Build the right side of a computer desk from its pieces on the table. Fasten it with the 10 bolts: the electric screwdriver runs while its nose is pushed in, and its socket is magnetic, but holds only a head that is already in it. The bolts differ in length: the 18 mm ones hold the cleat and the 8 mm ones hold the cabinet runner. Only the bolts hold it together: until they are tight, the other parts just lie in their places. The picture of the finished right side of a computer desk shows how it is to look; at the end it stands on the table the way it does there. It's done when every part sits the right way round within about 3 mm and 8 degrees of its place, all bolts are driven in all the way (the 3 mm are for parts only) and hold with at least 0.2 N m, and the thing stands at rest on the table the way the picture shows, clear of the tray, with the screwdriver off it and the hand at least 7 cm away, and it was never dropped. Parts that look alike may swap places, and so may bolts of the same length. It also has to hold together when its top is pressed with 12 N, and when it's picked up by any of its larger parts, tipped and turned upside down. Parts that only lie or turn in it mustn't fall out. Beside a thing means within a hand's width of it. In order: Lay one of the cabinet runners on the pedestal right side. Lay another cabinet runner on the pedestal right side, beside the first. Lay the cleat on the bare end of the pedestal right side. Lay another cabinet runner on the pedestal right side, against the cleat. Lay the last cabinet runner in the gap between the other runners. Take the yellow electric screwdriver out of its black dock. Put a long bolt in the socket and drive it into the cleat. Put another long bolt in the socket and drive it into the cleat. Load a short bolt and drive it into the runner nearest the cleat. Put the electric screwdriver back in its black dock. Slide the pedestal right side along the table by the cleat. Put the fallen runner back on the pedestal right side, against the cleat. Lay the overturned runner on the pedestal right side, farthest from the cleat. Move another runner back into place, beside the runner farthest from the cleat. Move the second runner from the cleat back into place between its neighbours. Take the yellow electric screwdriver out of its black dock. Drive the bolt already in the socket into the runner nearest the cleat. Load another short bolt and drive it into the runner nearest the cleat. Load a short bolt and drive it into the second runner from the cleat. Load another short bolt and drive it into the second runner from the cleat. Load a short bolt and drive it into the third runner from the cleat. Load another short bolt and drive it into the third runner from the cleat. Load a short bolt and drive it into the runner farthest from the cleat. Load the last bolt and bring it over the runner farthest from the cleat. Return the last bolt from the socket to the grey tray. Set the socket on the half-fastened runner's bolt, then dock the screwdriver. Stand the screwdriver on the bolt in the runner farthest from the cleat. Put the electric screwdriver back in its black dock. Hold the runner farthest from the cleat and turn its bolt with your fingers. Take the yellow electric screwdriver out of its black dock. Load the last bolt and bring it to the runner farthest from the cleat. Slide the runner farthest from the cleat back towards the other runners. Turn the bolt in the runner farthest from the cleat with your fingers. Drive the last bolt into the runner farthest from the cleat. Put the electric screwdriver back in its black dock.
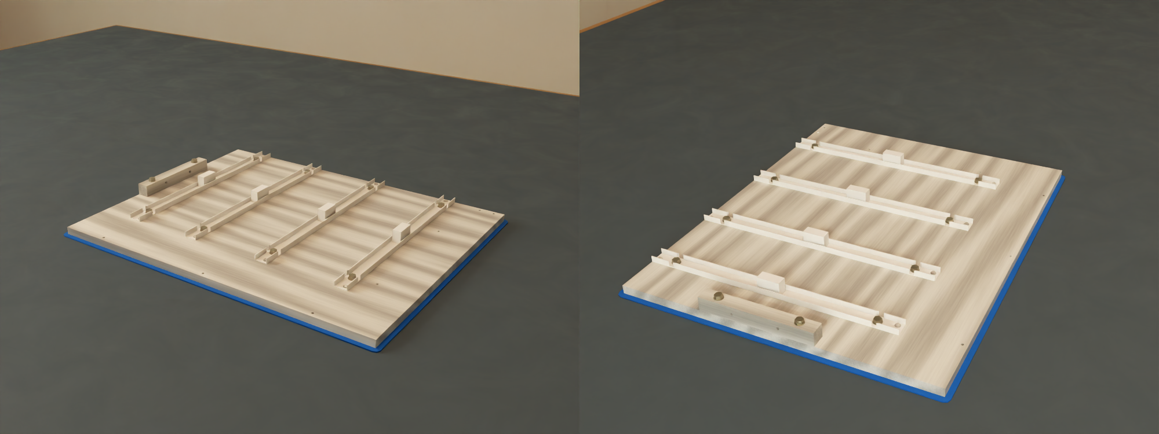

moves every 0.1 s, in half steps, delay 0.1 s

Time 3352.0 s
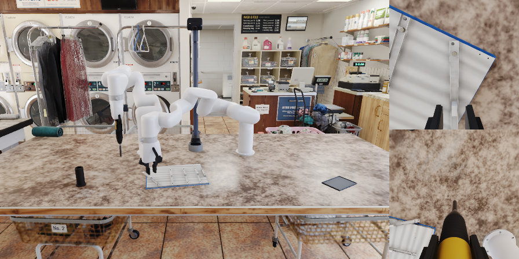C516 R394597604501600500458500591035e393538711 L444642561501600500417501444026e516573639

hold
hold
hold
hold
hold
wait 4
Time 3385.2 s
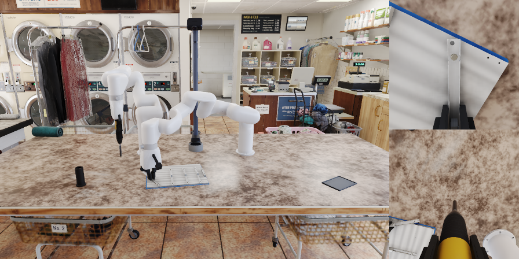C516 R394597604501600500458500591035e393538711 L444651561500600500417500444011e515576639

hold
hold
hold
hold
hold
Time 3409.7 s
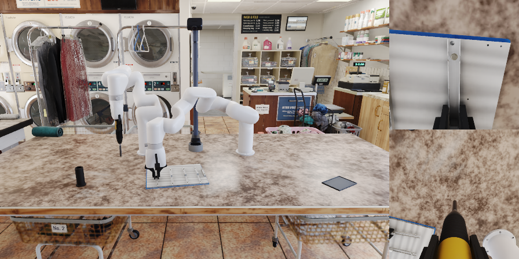C516 R394597604501600500458500591035e393538711 L449650563499600502403500477011e515570645

hold
hold
hold
hold
hold
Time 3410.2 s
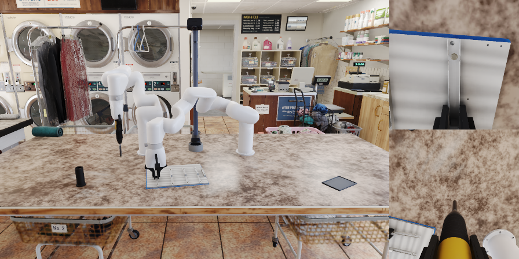C516 R394597604501600500458500591035e393538711 L449650563499600502403500477011e515570645

hold
hold
hold
hold
hold
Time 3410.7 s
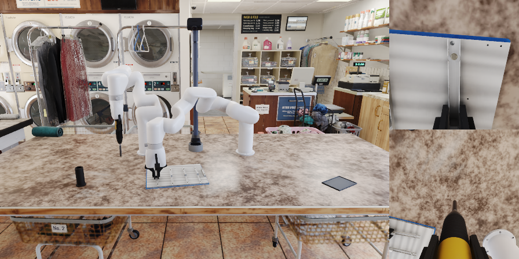C516 R394597604501600500458500591035e393538711 L449650563499600503403500477011e515570645

hold
hold
hold
hold
hold
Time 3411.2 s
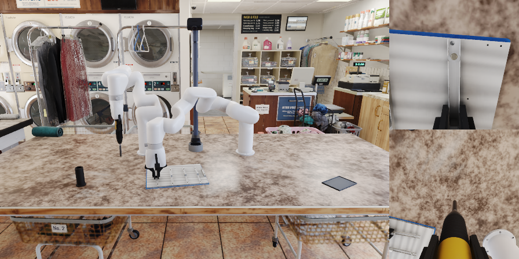C516 R394597604501600500458500591035e393538711 L449650563499600502403500477011e515570645

hold
hold
hold
hold
hold
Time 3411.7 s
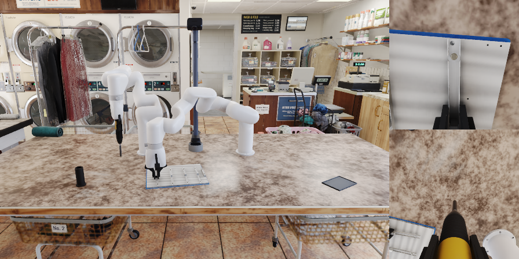C516 R394597604501600500458500591035e393538711 L449650563499600502403500477011e515570645

hold
hold
hold
hold
hold
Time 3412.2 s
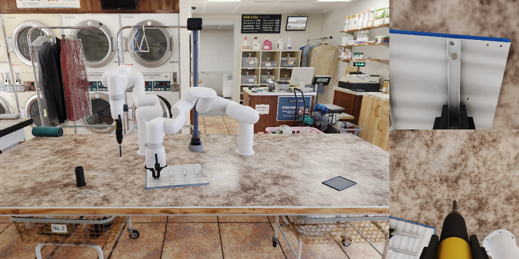C516 R394597604501600500458500591035e393538711 L449650563499600502403500477011e515570645

hold
hold
hold
hold
hold
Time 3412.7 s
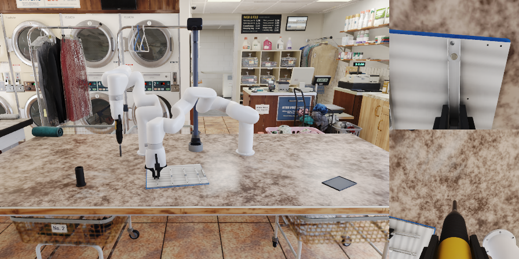C516 R394597604501600500458500591035e393538711 L449650563499600502403500477011e515570645

hold
hold
hold
hold
hold
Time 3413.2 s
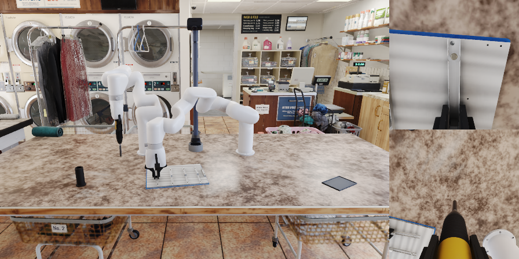C516 R394597604501600500458500591035e393538711 L449650563499600502403500477011e515570645

hold
hold
hold
hold
hold
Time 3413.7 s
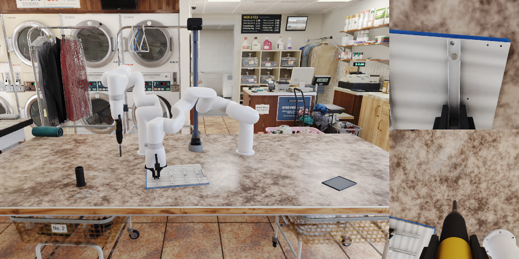C516 R394597604501600500458500591035e393538711 L449650563499600502403500477011e515570645

hold
hold
hold
hold
hold
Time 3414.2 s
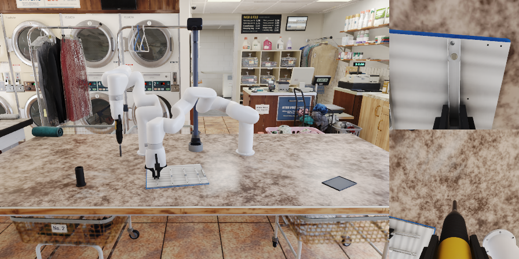C516 R394597604501600500458500591035e393538711 L449650563499600502403500477011e515570645

hold
hold
hold
hold
hold
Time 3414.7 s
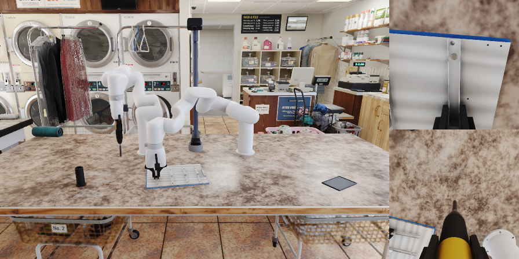C516 R394597604501600500458500591035e393538711 L449650563499600502403500477011e515570645

hold
hold
hold
hold
hold
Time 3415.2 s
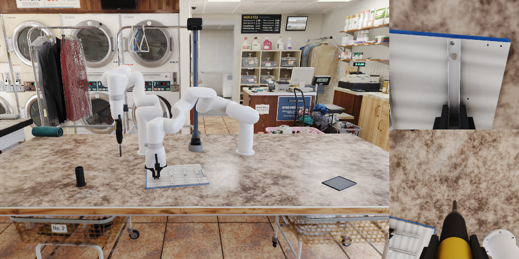C516 R394597604501600500458500591035e393538711 L449650563499600502403500477011e515570645

hold
hold
hold
hold
hold
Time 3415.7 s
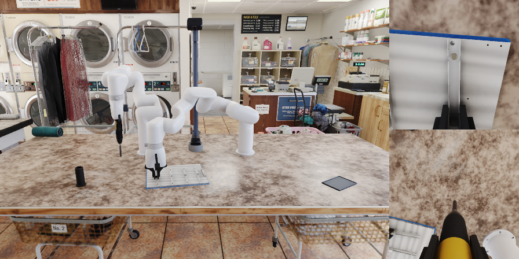C516 R394597604501600500458500591035e393538711 L449650563499600502403500477011e515570645

hold
hold
hold
hold
hold
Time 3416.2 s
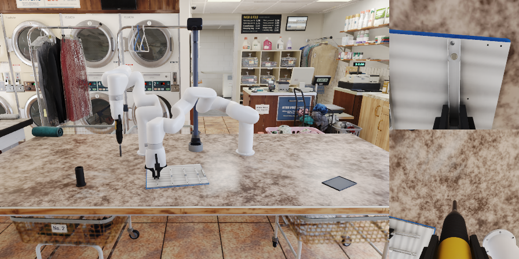C516 R394597604501600500458500591035e393538711 L449650563499600502403500477011e515570645

hold
hold
hold
hold
hold
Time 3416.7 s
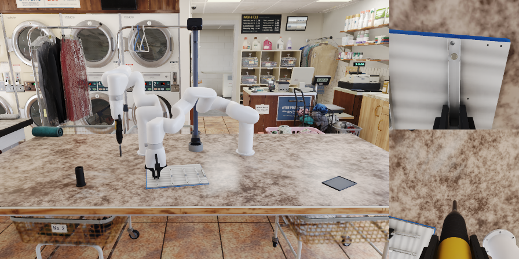C516 R394597604501600500458500591035e393538711 L449650563499600502403500477011e515570645

hold
hold
hold
hold
hold
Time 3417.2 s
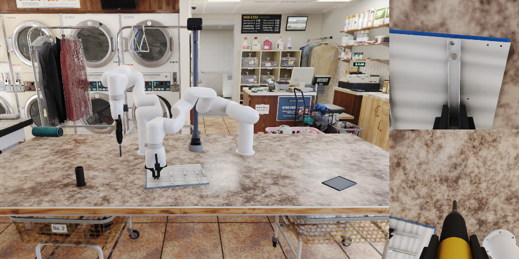C516 R394597604501600500458500591035e393538711 L449650563499600503403500477011e515570645

hold
hold
hold
hold
hold
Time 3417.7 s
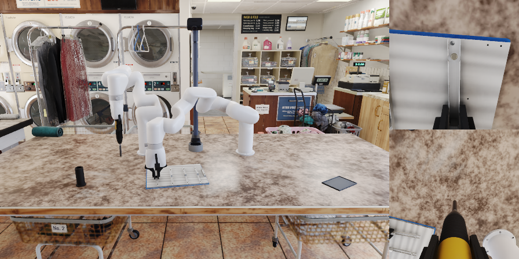C516 R394597604501600500458500591035e393538711 L449650563499600502403500477011e515570645

hold
hold
hold
hold
hold
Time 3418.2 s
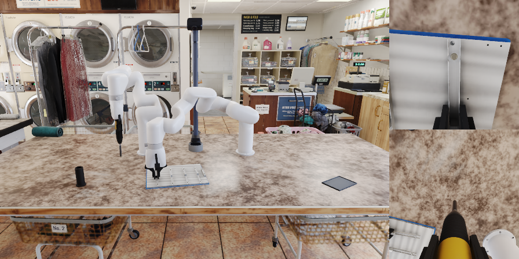C516 R394597604501600500458500591035e393538711 L449650563499600503403500477011e515570645

hold
hold
hold
hold
hold
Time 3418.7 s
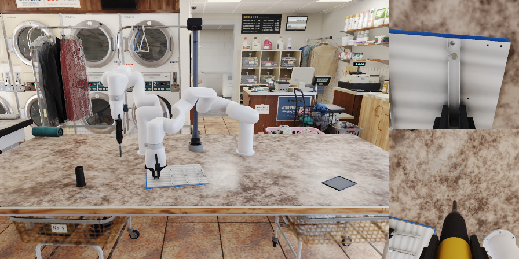C516 R394597604501600500458500591035e393538711 L449650563499600502403500477011e515570645

hold
hold
hold
hold
hold
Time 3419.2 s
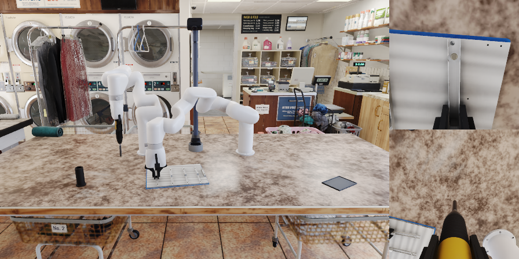C516 R394597604501600500458500591035e393538711 L449650563499600503403500477011e515570645

hold
hold
hold
hold
hold
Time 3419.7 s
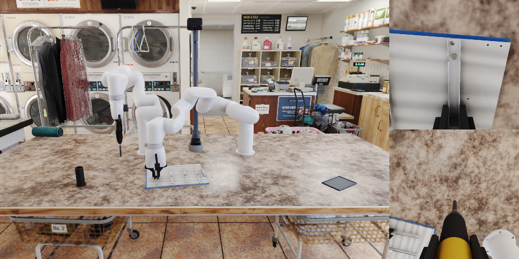C516 R394597604501600500458500591035e393538711 L449650563499600503403500477011e515570645

hold
hold
hold
hold
hold
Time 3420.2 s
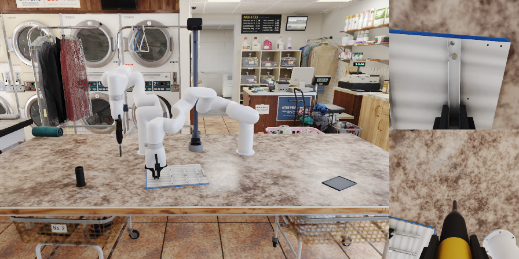C516 R394597604501600500458500591035e393538711 L449650563499600503403500477011e515570645

hold
hold
L500500498500502500500
L502500499500504500500
L504500499500504500500
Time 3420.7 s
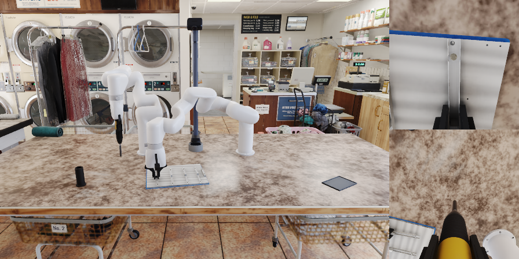C516 R394597604501600500458500591035e393538711 L449650563499600503402500478011e515570644

L504500501500504500500
L502500500500506500500
L501500502
L501500502500504500500
L502500500500506500500
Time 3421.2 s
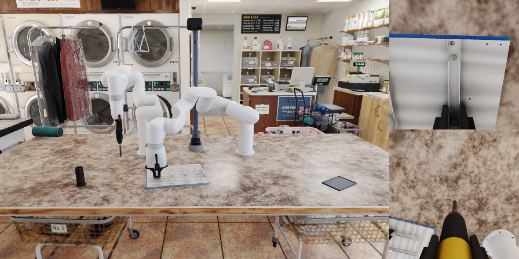C516 R394597604501600500458500591035e393538711 L450650564499600503402500483011e515569645

hold
hold
hold
hold
hold
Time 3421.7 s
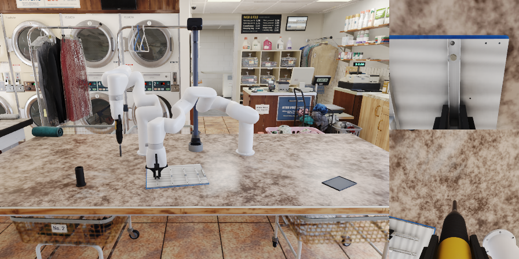C516 R394597604501600500458500591035e393538711 L450650563499600503401500484011e515569645

hold
hold
hold
hold
hold
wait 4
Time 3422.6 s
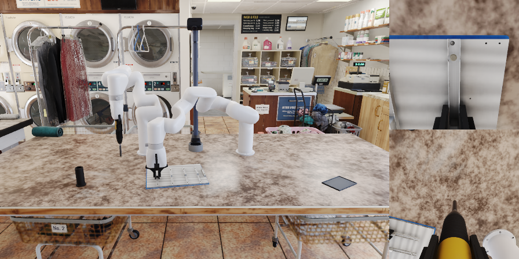C516 R394597604501600500458500591035e393538711 L450650563499600503401500484011e515569645

hold
hold
hold
hold
hold
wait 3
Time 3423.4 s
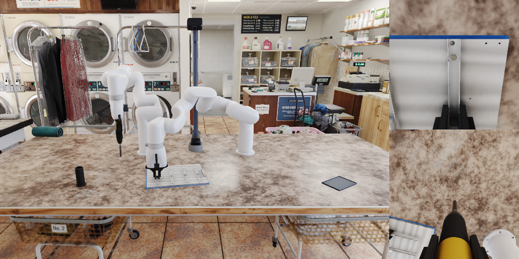C516 R394597604501600500458500591035e393538711 L450650563499600503401500484011e515569645

hold
hold
hold
hold
hold
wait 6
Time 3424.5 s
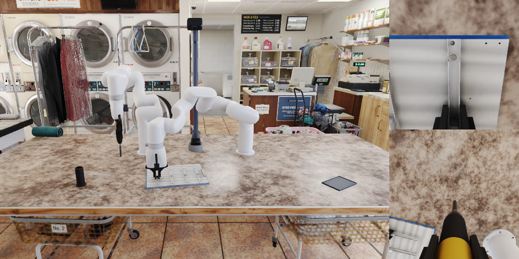C516 R394597604501600500458500591035e393538711 L450650563499600503401500484011e515569645

hold
hold
hold
hold
hold
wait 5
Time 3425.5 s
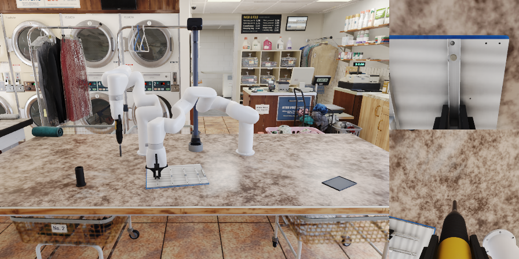C516 R394597604501600500458500591035e393538711 L450650563499600503401500484011e515569645

hold
hold
hold
hold
hold
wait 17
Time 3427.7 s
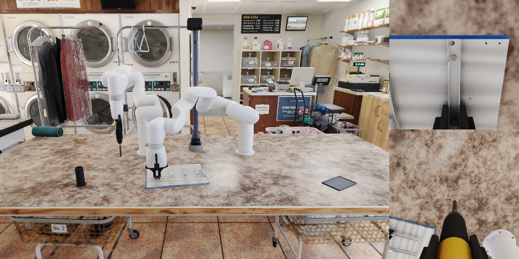C516 R394597604501600500458500591035e393538711 L450650563499600503401500484011e515569645

hold
hold
hold
hold
hold
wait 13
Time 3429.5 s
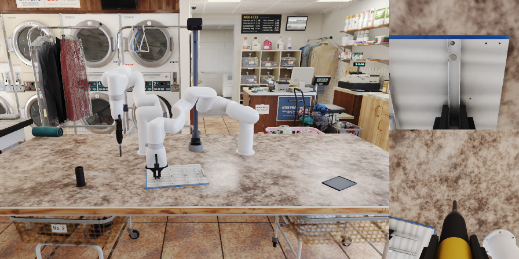C516 R394597604501600500458500591035e393538711 L450650563499600503401500484011e515569645

hold
hold
hold
hold
hold
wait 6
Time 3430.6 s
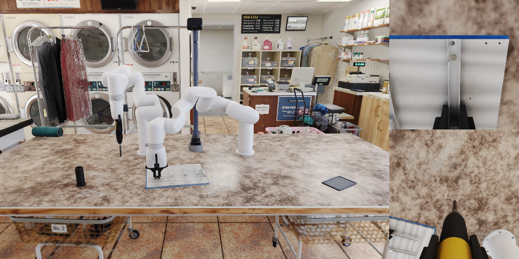C516 R394597604501600500458500591035e393538711 L450650563499600503401500484011e515569645

hold
hold
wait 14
L502500500
L502502500
hold
